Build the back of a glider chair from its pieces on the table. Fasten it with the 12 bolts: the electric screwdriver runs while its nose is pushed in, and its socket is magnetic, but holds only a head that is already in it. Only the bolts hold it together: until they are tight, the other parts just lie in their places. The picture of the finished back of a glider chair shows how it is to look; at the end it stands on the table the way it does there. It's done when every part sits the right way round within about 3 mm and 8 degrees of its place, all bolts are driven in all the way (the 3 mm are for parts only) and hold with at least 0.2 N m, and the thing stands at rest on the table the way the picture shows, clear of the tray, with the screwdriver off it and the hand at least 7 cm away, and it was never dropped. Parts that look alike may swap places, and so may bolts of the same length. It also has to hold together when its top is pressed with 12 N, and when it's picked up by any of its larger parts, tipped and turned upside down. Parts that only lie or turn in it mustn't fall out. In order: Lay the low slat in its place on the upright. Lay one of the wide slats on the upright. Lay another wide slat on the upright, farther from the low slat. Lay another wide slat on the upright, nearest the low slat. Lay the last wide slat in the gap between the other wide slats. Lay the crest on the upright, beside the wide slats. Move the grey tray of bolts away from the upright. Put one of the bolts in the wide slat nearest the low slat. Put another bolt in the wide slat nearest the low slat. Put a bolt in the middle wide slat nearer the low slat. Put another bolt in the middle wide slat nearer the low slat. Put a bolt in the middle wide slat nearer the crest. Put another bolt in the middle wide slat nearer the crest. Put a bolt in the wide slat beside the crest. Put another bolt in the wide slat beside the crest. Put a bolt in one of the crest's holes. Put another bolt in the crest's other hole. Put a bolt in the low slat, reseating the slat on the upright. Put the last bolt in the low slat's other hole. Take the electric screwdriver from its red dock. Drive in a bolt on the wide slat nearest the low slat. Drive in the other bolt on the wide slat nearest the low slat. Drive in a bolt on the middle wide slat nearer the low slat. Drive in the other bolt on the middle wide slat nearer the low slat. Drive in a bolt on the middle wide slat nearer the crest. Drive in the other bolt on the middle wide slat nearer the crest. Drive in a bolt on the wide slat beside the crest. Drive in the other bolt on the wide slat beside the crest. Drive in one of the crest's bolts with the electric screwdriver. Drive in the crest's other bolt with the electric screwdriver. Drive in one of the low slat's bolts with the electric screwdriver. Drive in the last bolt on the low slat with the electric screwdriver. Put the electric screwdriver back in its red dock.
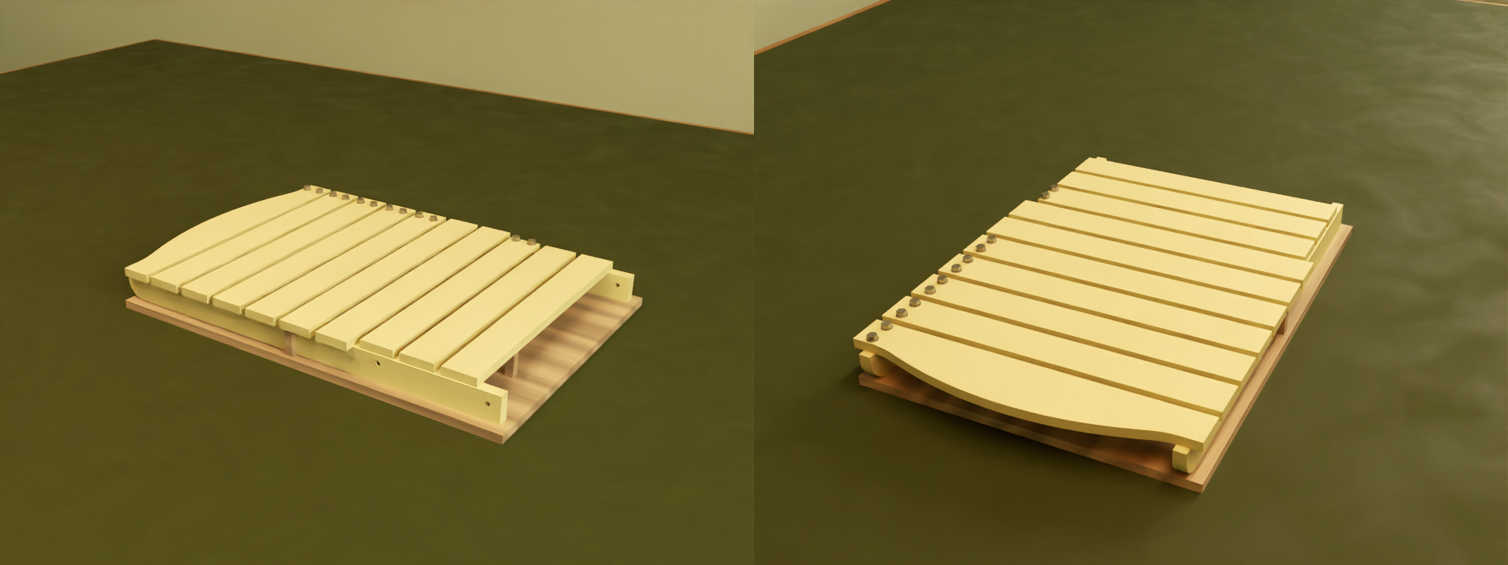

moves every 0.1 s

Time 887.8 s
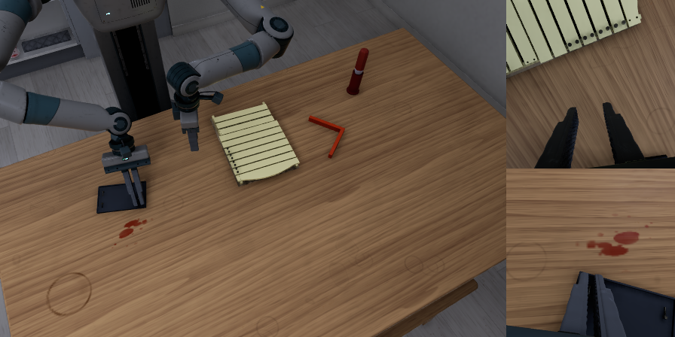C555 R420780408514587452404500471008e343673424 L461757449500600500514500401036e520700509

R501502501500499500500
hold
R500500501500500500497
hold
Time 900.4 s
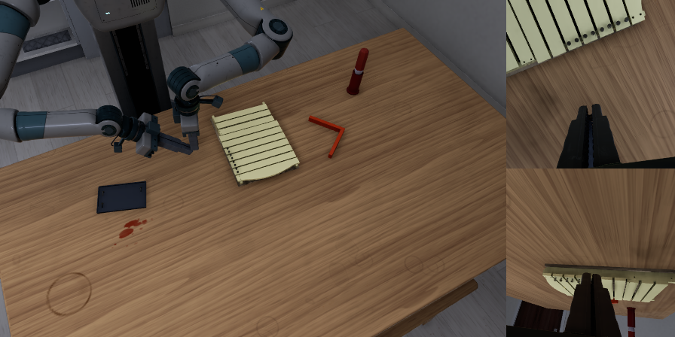C555 R458765449578562510487500599002e322710434 L461761449500600500514500401006e520702510

R500499502500500500514
R500499502500500500507
hold
R499500501
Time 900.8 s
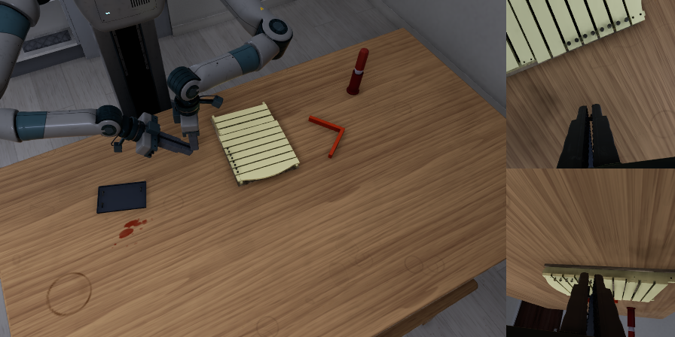C555 R458765449578562510487500599008e322710434 L461761449500600500514500401006e520702510

R497500500
R494500500 L501498501
R492499500 L502497501
R489499499503502501500 L505495500500501500500
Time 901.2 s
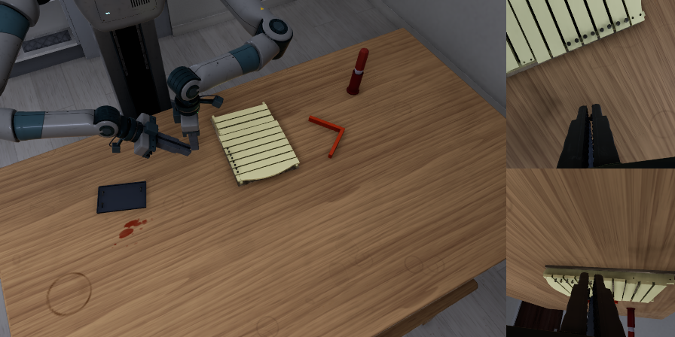C555 R456765449578562510487500599008e320710434 L461761449500600500514500401006e520702510

R487499498506505502497 L509495500500502500500
R485500496512510504500e489496501 L518495497500505500500
R484501494516514505500 L527497494500509500500
R485501491522519506500 L537500489500514500500
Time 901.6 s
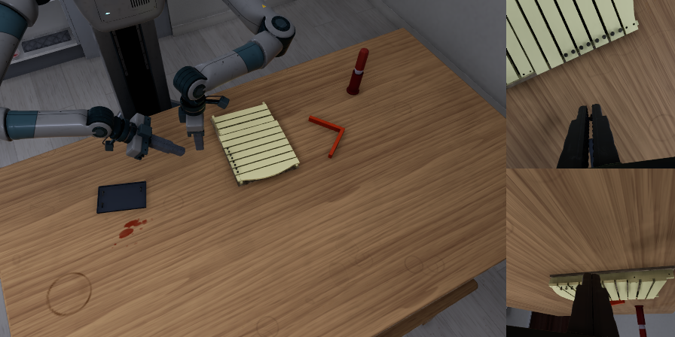C555 R451766447577563510498487599000e316709435 L467759448500600501508500400006e523700511

R486502490526523508500 L545503486500518500500
R487503489529527509500 L552506482500521500500
R488502489530529509500e496502502 L556509480499523500500
R487502490530530509500 L557510479499524500500
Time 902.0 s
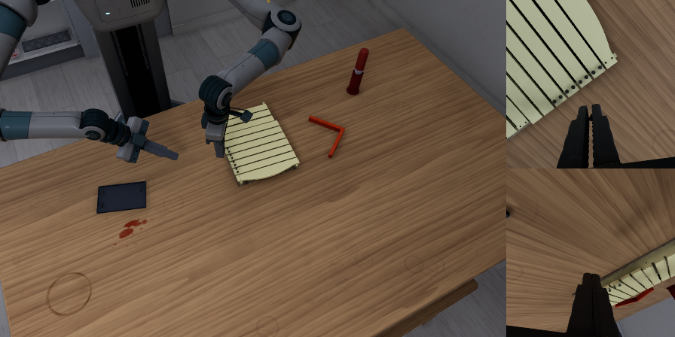C555 R446767443573568509530456584000e313710437 L484762441500600501484501401006e527698515

R487501490530530509500 L557511480499524500500
R486501490529530509500 L552510482499522499500
R486502490529530509500 L545511485499520499500
R486503489528531509500 L535512489499516499500
